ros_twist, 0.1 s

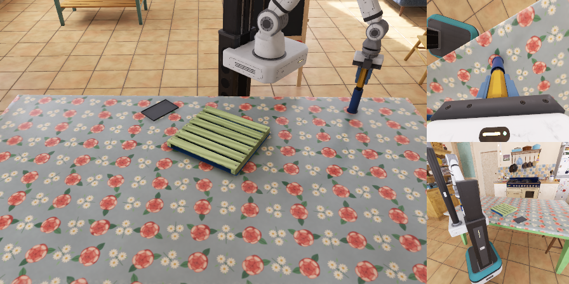R 497 75 918, 0 0 -100, 93 37 0, 29. Base. Camera 957 -1316 1672, -54 55 -64, 72 69 0

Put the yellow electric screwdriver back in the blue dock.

twist: {linear: {x: 0.005, y: -0.001, z: -0.007}, angular: {x: -0.07, y: -0.01, z: 0.00}}
gripper: {position: 0.009}
cmd_vel: {linear: {x: 0.000, y: 0.000}, angular: {z: 0.00}}
